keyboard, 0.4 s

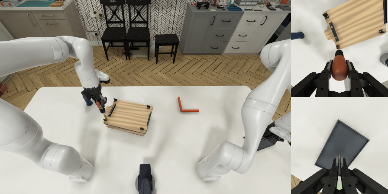R 720 777 320, 0 100 0, -73 0 68, 2. L -243 556 415, -1 100 -3, 82 -1 -57, 34. Camera 1581, 0 77 63, 100 0 0

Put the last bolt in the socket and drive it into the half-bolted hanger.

R> x2 L> f2 x34
